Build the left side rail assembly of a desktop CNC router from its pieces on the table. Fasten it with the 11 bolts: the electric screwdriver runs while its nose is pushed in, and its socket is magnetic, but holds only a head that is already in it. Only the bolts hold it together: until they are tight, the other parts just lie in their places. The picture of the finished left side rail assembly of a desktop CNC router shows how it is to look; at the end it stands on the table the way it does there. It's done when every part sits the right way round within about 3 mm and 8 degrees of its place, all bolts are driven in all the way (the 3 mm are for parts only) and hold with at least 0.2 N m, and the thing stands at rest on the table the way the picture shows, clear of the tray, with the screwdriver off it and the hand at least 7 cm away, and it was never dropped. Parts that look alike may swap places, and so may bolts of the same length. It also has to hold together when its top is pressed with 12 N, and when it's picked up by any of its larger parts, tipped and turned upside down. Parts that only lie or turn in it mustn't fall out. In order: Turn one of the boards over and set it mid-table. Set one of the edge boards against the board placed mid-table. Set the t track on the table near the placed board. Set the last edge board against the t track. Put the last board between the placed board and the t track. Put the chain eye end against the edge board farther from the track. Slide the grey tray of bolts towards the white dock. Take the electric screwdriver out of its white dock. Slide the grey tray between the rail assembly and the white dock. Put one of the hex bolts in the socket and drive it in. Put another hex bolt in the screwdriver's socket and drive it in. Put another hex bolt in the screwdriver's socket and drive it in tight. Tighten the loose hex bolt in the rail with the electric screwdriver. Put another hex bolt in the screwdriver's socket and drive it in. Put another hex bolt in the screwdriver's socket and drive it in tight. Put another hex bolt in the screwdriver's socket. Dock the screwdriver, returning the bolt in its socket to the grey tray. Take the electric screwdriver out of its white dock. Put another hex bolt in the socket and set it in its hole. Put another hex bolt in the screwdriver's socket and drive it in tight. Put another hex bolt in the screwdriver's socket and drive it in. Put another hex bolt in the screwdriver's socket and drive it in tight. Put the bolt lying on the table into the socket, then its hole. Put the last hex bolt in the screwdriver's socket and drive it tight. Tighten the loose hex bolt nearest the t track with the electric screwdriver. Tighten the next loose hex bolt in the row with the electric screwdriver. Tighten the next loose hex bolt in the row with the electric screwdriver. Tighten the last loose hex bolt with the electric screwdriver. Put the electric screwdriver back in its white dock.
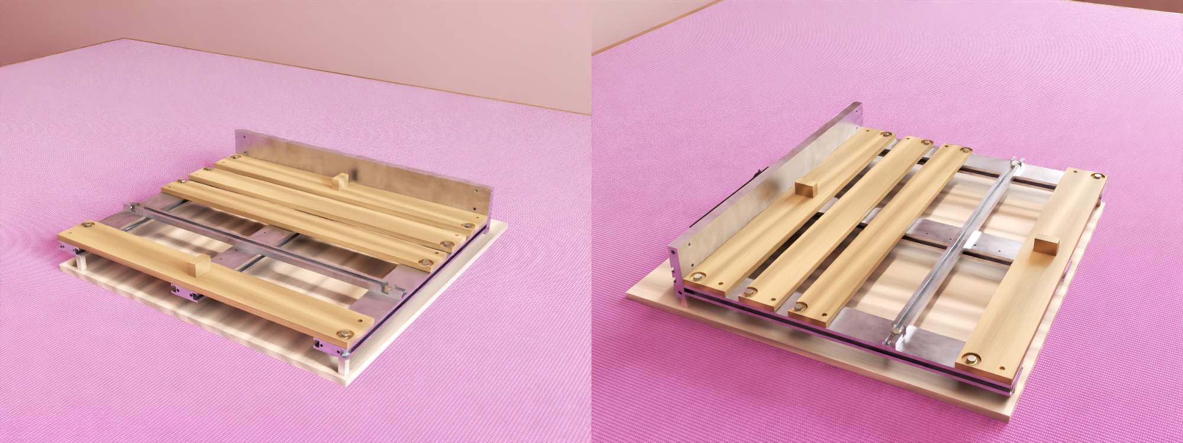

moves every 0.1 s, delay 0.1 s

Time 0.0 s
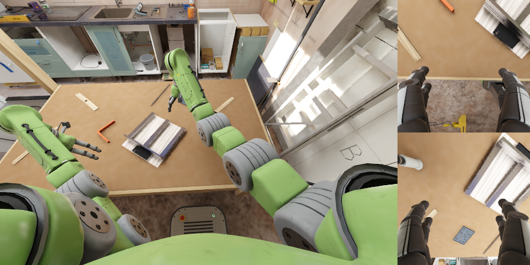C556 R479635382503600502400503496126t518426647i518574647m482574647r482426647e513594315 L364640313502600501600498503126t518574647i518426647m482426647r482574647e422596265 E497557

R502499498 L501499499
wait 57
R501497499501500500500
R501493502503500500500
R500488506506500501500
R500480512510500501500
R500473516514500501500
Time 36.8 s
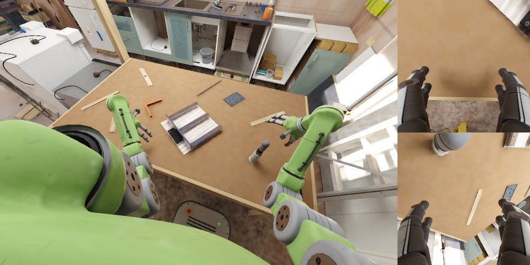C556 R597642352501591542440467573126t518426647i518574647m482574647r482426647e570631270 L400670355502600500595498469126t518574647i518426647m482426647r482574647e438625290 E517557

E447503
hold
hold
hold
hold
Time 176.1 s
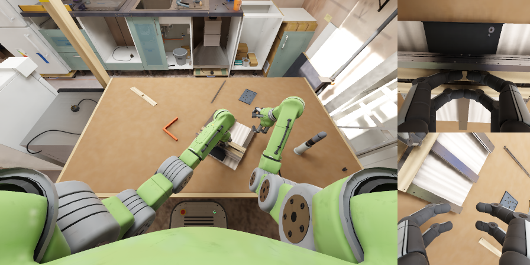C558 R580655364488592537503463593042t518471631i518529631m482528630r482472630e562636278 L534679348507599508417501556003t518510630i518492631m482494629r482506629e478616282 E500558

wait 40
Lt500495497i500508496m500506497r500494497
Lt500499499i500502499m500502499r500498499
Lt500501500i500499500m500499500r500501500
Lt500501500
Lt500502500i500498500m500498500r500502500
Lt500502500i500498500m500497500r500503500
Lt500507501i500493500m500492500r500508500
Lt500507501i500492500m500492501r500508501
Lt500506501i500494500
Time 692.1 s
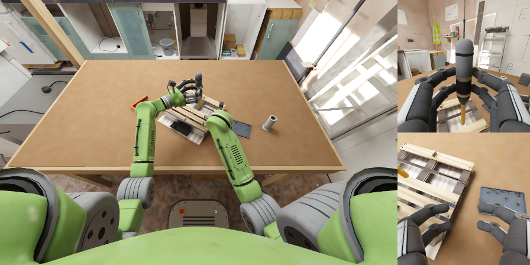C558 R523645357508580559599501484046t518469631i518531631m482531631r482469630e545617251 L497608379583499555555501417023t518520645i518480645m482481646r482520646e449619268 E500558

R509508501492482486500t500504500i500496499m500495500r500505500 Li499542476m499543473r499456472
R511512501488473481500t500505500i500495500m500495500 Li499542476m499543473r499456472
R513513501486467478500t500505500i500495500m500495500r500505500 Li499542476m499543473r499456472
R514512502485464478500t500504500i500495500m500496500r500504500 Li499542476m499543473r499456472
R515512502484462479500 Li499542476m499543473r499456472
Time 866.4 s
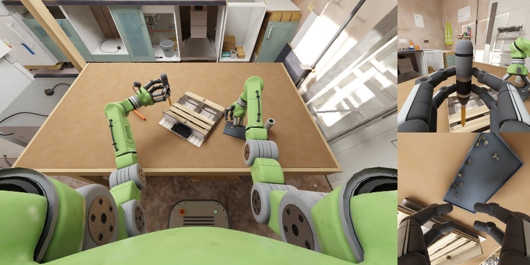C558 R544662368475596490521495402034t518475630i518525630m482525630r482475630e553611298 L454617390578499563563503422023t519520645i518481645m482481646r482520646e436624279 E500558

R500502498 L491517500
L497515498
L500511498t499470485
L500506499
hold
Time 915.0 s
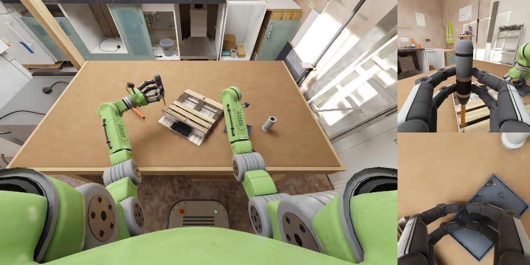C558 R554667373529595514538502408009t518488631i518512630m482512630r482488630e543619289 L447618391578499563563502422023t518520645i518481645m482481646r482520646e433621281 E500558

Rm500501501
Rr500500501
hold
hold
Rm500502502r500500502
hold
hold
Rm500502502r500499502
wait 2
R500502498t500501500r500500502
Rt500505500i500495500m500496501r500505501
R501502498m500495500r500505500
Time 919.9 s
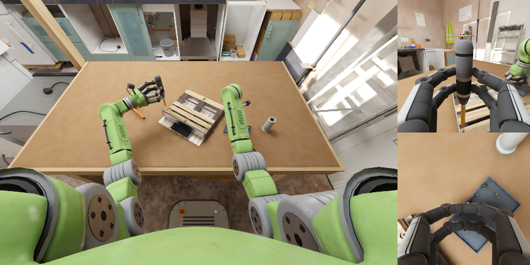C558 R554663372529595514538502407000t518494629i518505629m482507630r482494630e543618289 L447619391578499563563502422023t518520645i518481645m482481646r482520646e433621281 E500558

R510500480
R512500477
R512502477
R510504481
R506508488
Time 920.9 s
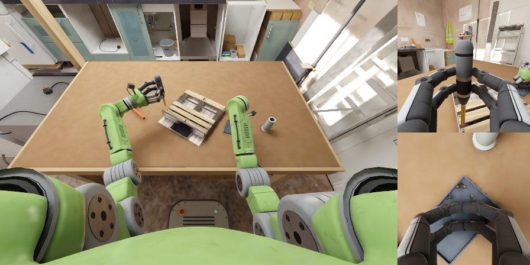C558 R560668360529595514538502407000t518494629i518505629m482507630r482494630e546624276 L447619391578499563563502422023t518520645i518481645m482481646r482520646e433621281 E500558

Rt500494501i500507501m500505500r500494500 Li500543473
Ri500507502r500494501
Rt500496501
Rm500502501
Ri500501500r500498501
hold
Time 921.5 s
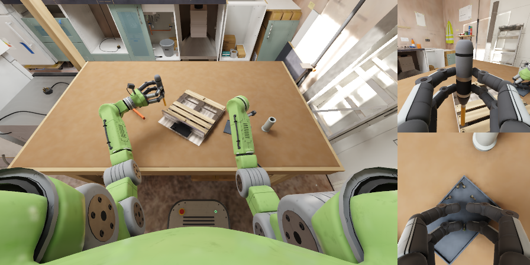C558 R560668360529595514538502407009t518487630i518512631m482512630r482488630e546624276 L447619391578499563563502422023t518520645i518481646m482481646r482520646e433621281 E500558

Rr500498501
hold
R500497499
R500493499t500497500i500503500m500505500r500495501
R500488499t500491500i500509500m500510500r500491500
R500486499t500490501i500510500m500510500r500491500
R501488499t500493500
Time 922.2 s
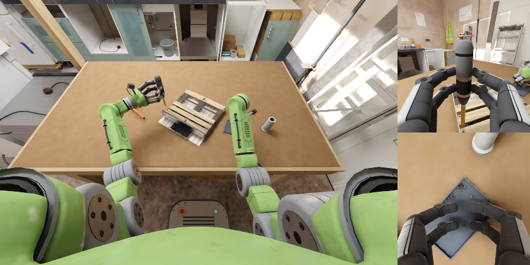C558 R560664360529595514538503407020t518482631i518517631m482518631r482482631e546623276 L447619391578499563563502422023t518520645i518481646m482481646r482520646e433621281 E500558

R502491499
R501495499
hold
hold
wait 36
R501500499500500502500
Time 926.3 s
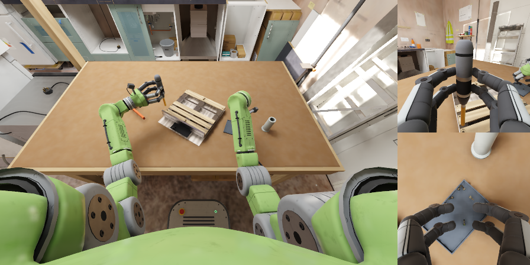C558 R560661360529595514538502407030t518477631i518523631m482523631r482477631e546622277 L447619391578499563563502422023t518520645i518481645m482481646r482520646e433621281 E500558

R501500499498500505500
R501501499496499511500
R501503498493499517500
R501503498493500518500
R500502499495500514500 L501498499
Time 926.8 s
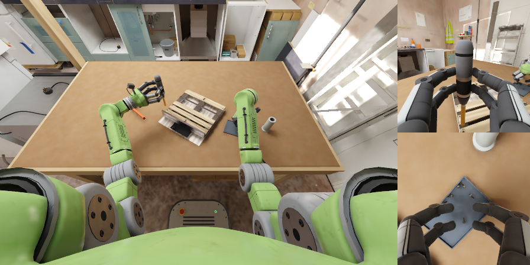C558 R560663359514599509538503408030t518477631i518523631m482523631r482477631e549619280 L447619391578499563563502422023t518520645i518481645m482481646r482520646e433621281 E500558

R500501499497500509500
hold
hold
hold
hold
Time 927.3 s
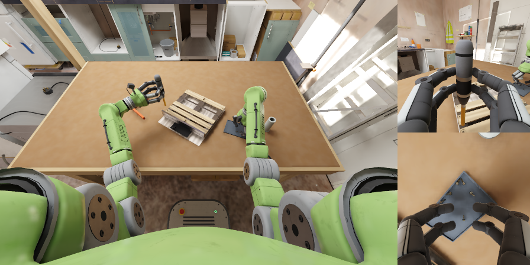C558 R559663359500600503538503407030t518477631i518523631m482523631r482477631e552616283 L447619391578499563563502422023t518520645i518481646m482481646r482520646e433621281 E500558

Lr500457474
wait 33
Rt500506500i500496500m500496500r500505499
R500500499t500507500i500490500m500490500r500506499
Ri500495500m500495500
R500500500t500503500i500495500m500495500r500505500
Ri500496500m500496500r500505500
R500501499t500502500
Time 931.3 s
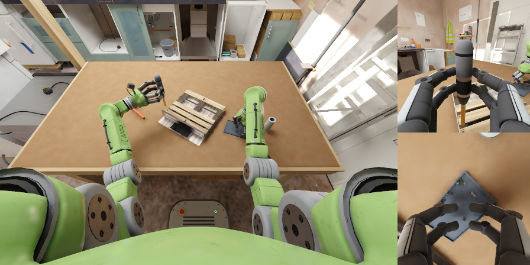C558 R559664359500600503538503407016t518484631i518516631m482516631r482484630e552617283 L447619391578499563563502422023t518520645i518481646m482481646r482520646e433621281 E500558

R500502499t500503500r500503500
R500502498t500501499i500497499m500497499r500502499
R501502499t500503498i500493497m500493497r500506497
R501502499t500506496i500489494m500489494r500511494
R500502499499500500500t500501501i500502501m500502501r500499501
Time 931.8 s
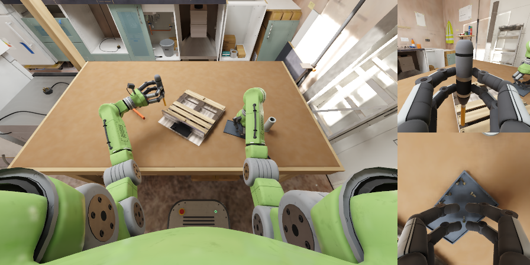C558 R559665359500600503538503407006t518487629i518509629m482509629r482490629e552617283 L447619391578499563563502422023t518520645i518481646m482481646r482520646e433621281 E500558

R500503499
R500503499
R500502499m500503501
R500502499
R501505499
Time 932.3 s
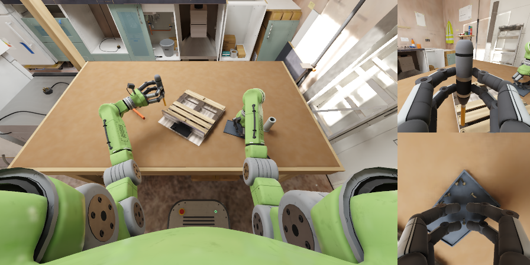C558 R559667359500600502538502407009t518488631i518512631m482512631r482488630e552618283 L447619391578499563563502422023t518520645i518481646m482481646r482520646e433621281 E500558

R501507499
R501506499
R500504500
hold
hold
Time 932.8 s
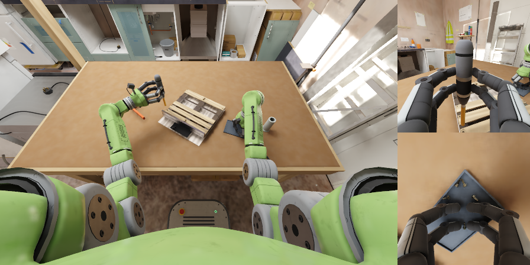C558 R559669360500600502538502407009t518488631i518512631m482512630r482488630e552619283 L447619391578499563563502422023t518520645i518481646m482481646r482520646e433621281 E500558

hold
hold
hold
Rr500499501
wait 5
R501501498m500501501
Rt500502500i500498500m500498501r500501501
Rt500505500i500495500m500496501r500504501
Rt500505500i500495500m500495500r500505500
Rt500504500i500495500m500495500r500505500
Rt500504500i500495500m500495500r500505500
R500501499t500500499i500498499m500499500r500501500
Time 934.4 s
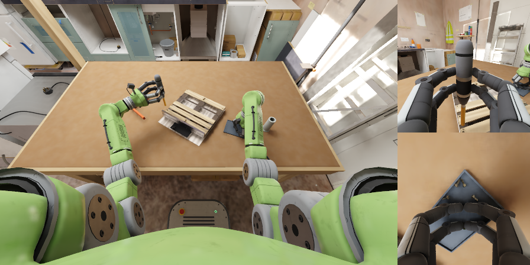C558 R559670360500600502538502407000t518492631i518508631m482508630r482492630e552619283 L447619391578499563563502422023t518520645i518481646m482481646r482520646e433621281 E500558

Rt500501499i500497498m500498499r500502499
Rm500498498
Rt500501499
Rr500502499
hold
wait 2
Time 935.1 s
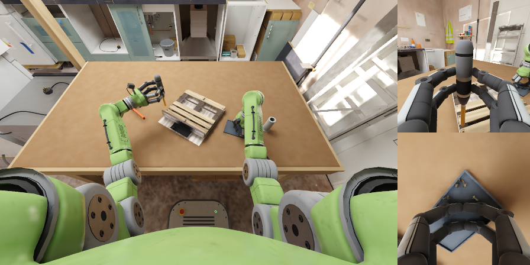C558 R559670360500600502538502407000t518493630i518506630m482507630r482493630e552619283 L447619391578499563563502422023t518520645i518481646m482481646r482520646e433621281 E500558

hold
hold
Re500497500
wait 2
R500500499
R500498500
R501497500
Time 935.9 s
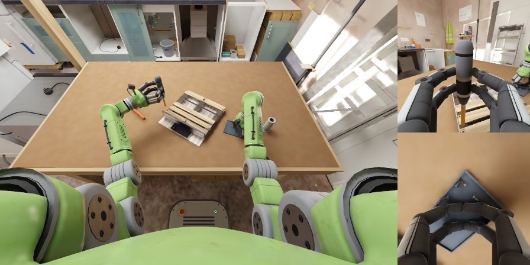C558 R559671360500600502538502407000t518493630i518506630m482507630r482493630e552619283 L447620391578499563563502422023t518520645i518481646m482481646r482520646e433621281 E500558

hold
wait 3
R500499499
hold
R500497499t500503498i500494497m500494497r500505497
R500493499t500506496i500490494m500490494r500509494
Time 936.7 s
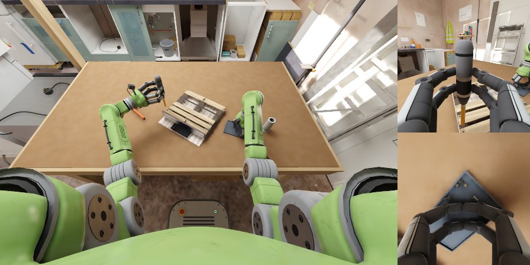C558 R559670360500600502538502407000t518493630i518506630m482507630r482493630e552619283 L447620391578499563563502422023t518520645i518481646m482481646r482520646e433621281 E500558

R500490498t500507495i500489492m500489493r500511493
R500490498t500507496i500490493
R501492498
R501496499
hold
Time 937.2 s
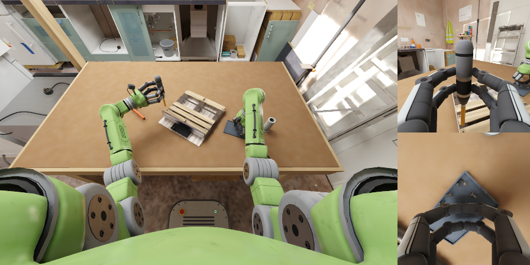C558 R559666359500600503538502407000t518493629i518505630m482507630r482493630e552617283 L447620391578499563563502422023t518520645i518481646m482481646r482520646e433621281 E500558

hold
hold
hold
hold
hold
hold
hold
hold
hold
hold
hold
hold
hold
Lt500471485
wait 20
R500498499501501501500 L503498498
R500494499502501502500 L508496497
R500489499503503504500 L516493494
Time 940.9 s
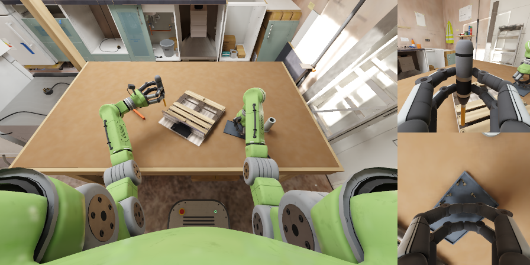C558 R559666359499600503537503407000t518494629i518505629m482507630r482493630e552617283 L448620391578499563563502422023t518520645i518481645m482481646r482520646e433621281 E500558

R499484499505506510500 L528489490
R498481499507509517500 L539485488
R498480499509512522500 L546482487
R498481500510514525500 L549480486
R497482501509515527500 L550479485
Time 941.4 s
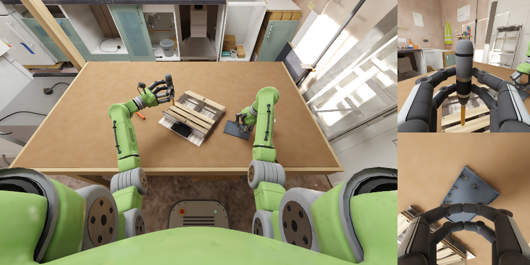C558 R558657360478596515522520405000t518494629i518505629m482507630r482493630e556616278 L464614387578500563563502422023t518520645i518481645m482481646r482520646e440623274 E500558

R497482501508514529500 L549479485501499500500
R496482502507512529500 L548481486
R496482502506511530500 L547483486
R495482502505511530500 L546485486
R495482502504510531500 L546485486500500500500
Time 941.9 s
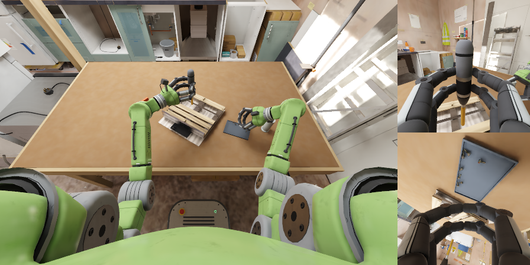C558 R554646363440570538482535408000t518494629i518505629m482507630r482493630e561617271 L490605380577500564564503423023t518520645i518481645m482481646r482520646e448624265 E500558

R495484502503508531500 L547484487
R494485502502506532500 L547483486
R494484503501504532500 L546482485
R494484503501503531500 L546481485
R495485503501502530500 L546480486500499499500
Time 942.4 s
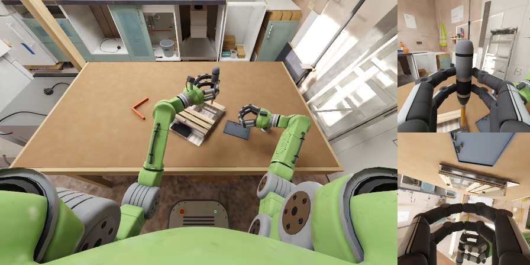C558 R552635365418525551453519414000t518494629i518505629m482506630r482493630e563620268 L516596373577500564564503423023t518520645i518481645m482481646r482520646e453622262 E500558

R495487501501501526500 L545481486
R496490500501501518500 L545480486
R497494499500500511500 L541481486
L534486488
L525493491
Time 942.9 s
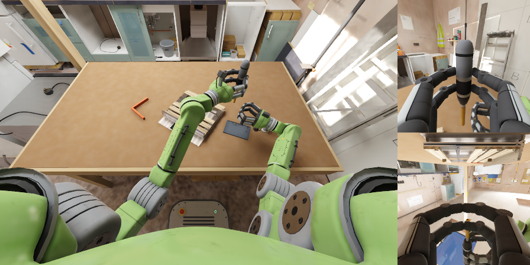C558 R550628366416491553447500415000t518494629i518505629m482506630r482493630e563623269 L541586366576499565565502424023t518520645i518481645m482481646r482520646e460616264 E500558

L514498494
L505501497
hold
L499499499
Lm500543471
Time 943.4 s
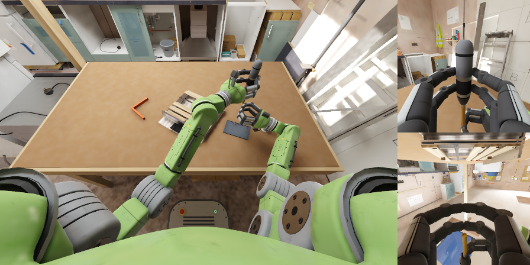C558 R550628366415490553447499415000t518494629i518505629m482506630r482493630e563623269 L548586363576500565565502424023t518520645i518481645m482481646r482520646e463615265 E500558

hold
Lm500543472
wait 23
R501499498 L495501497500501500500
R505500496 L489506496500503500500
R511499494500501499500 L479514495500507500500
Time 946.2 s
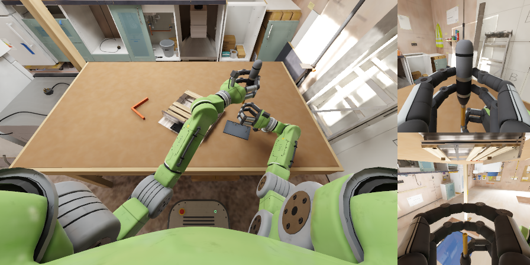C558 R550628366415490553447499415000t518494629i518505629m482506630r482493630e563623269 L548586363576500565565502424023t518520645i518481645m482481645r482520646e463615264 E500558

R516497493499502498500 L469521492500511500500
R519491497497506495500 L461527490500514500500
R519485502494510491500e498491490 L457530489501516500500
R518483510491514487500 L455531488501517500500i499542474
R518485518489517484500 L455530488501517499500
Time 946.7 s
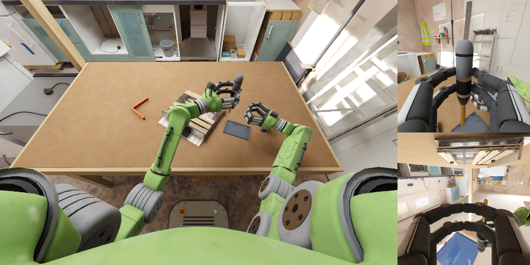C558 R560626365420499560440499420000t518494629i518505629m482506630r482493630e564621266 L531599359588500548548502412023t518520645i518481645m482481645r482520646e454622260 E500558

R520490523488519483500 L456530488500517499500
R522494525488519483500 L457529489500516500500
R521501523489519483500 L463527490500513500500
R519508519489520482500 L471526491500510500500
R515518515488520482500 L481524491500507500500
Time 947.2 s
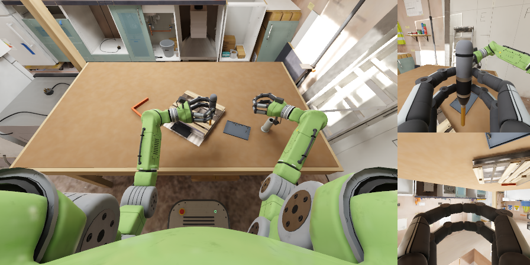C558 R572623378448534578418506443000t518494629i518505629m482506629r482494630e563616266 L509615353598499522522503402023t518520645i518481645m482481645r482520646e449626262 E500558

R510525511488519483500 L489520491
R506529509489518483500 L495516493
R504529508490517484500 L498510495
R502523506493514487500 L499505498
R500515504495510492500 L500501499
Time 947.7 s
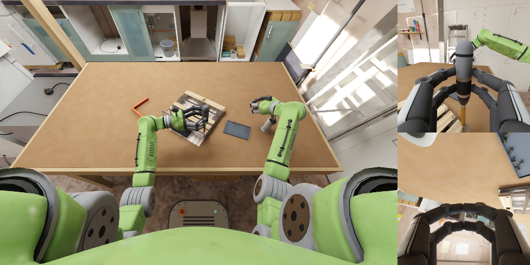C558 R579637385490561579408524470000t518494629i518505629m482506629r482494630e557617266 L504625350599499516516503401023t518520645i518481645m482481645r482520646e448628262 E500558

R499508501497505496500 L500499499
R499502500499502498500 Lm499543473
hold
hold
hold
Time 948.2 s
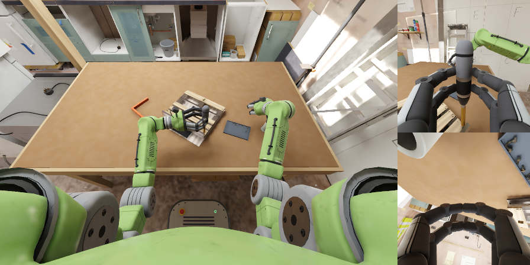C558 R580642386503565576407530477000t518494629i518505629m482506629r482494630e555618267 L504626350599499516516503401023t518520645i518481645m482481645r482520646e448628261 E500558

Lr499457474
Lr499457474
Li499542474r499457474
Li499542474r499457474
Li499542474m499543473r499457474
Li499542474m499543473r499457474
Li499542474m499543473r499457474
Li499542474m499543473r499457474
Li499542474m499543473r499457474
Li499542474m499543473r499457474
Li499542474m499543473r499457474
Li499542474m499543473r499457474
Li499542474m499543473r499457474
Li499542474m499543473r499457474
Li499542474m499543473r499457474
Li499542474m499543473r499457474
Li499542474m499543473r499457474
Li499542474m499543473r499457474
Li499542474m499543473r499457474
Li499542474m499543473r499457474
Li499542474m499543473r499457474
Li499542474m499543473r499457474
Li499542474m499543473r499457474
Li499542474m499543473r499457474
Li499542474m499543473r499457474
Li499542474m499543473r499457474
Li499542474m499543473r499457474
Li499542474m499543473r499457474
Li499542474m499543473r499457474
Li499542474m499543473r499457474
Li499542474m499543473r499457474
Li499542474m499543473r499457474
Li499542474m499543473r499457474
Li499542474m499543473r499457474
L500499499i499542474m499543473r499457474
L500501498i499542474m499543473r499457474
L501502498i499542474m499542473r499457474
L501503499i499542474m499542473r499457474
L500503499i499542474m499542473r499457474
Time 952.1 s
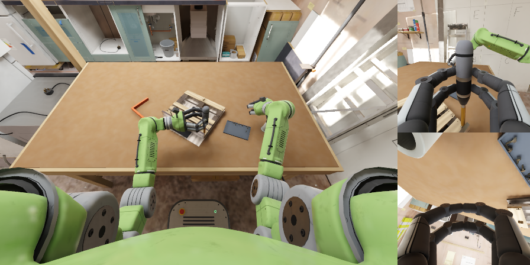C558 R580642386502565576407530477000t518494629i518505629m482506629r482494630e555618267 L504627349599499516516502401023t518520645i518481645m482481645r482520646e448628261 E500558

L499503499i499542474m499543473r499457474
L499502498i499542474m499543473r499457474
L500501498i499542474m499542473r499457474
L500501499t500470485i499542474r499457474
L500502499i499542474r499457474
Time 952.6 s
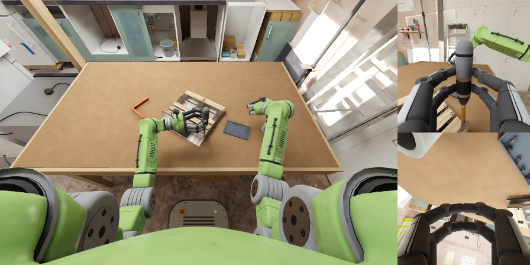C558 R580642386502565576407530477000t518494629i518505629m482506629r482494630e555618267 L504629349599499516516503401023t518520645i518481645m482481645r482520646e448629261 E500558

Li499542474r499457474
L499500499i499542474m499543474r499457474
Li499542474m499542474r499457474
Li499542474r499457474
Li499542474r499457474
Li499542474m499543474r499457474
Li499542474m499543474r499457474
Li499542474m499543474r499457474
Li499542474m499542474r499457474
Li499542474m499542474r499457474
Li499542474m499542474r499457474
Li499542474m499543474r499457474
Li499542474m499543474r499457474
Li499542474m499542474r499457474
Li499542474m499542474r499457474
Li499542474m499542474r499457474
Li499542474m499542474r499457474
Li499542474m499542474r499457474
Li499542474m499542474r499457474
Li499542474m499542474r499457474
Li499542474m499542474r499457474
Li499542474m499542474r499457474
Li499542474m499542474r499457474
Li499542474m499542474r499457474
Li499542474m499542474r499457474
Li499542474m499542474r499457474
Li499542474m499542474r499457474
Li499542474m499542474r499457474
Li499542474m499542474r499457474
Li499542474m499542474r499457474
Li499542474m499542474r499457474
Li499542474m499542474r499457474
Li499542474m499542474r499457474
Li499542474m499542474r499457474
Li499542474m499542474r499457474
Li499542474m499542474r499456474
L500500499i499542474m499542474r499456474
L500502499t501470485i499542474m499542474r499457474
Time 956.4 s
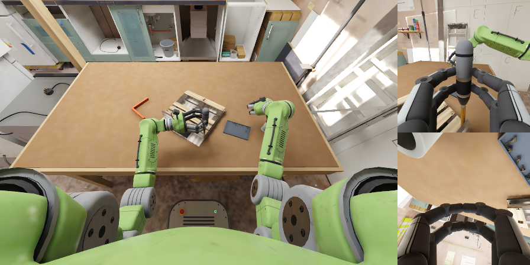C558 R580642386502565576407530477000t518494629i518505629m482506629r482494630e555618267 L504629349599499516516503401023t518520645i518481645m482481645r482520646e448629261 E500558

L500504500i499542474m499542474r499457474
L499504500i499542474m499542474r499456474
L499506499i499543474m499542474r499456474
Li499543474m499542474r499456474
Li499543473m499542474r499456473
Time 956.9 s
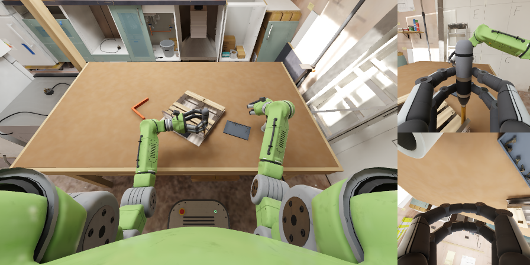C557 R580642386502565576407530477000t518494629i518505629m482506629r482494630e555618267 L504631350599499516516503401023t519520645i518481645m482481645r482520646e448629262 E500558

Li499543474m499542474r499456474
Li499543474m499542474r499456474
Li499543473m499542474r499456473
Li499543473m499542474r499456473
L500503498i499543473m499542474r499456473
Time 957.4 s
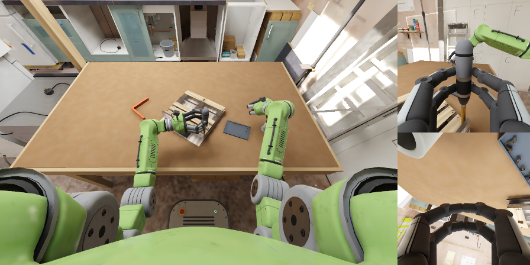C557 R580642386502565576407530477000t518494629i518505629m482506629r482494630e555618267 L504631350599499516516503401023t519520645i518481645m482481645r482520646e448629262 E500558

Li499543474m499542474
L500504499i499543474m499542474
Li499543474m499542474
Li499543473m499542474r499456473
L499504498m499542474r499456473
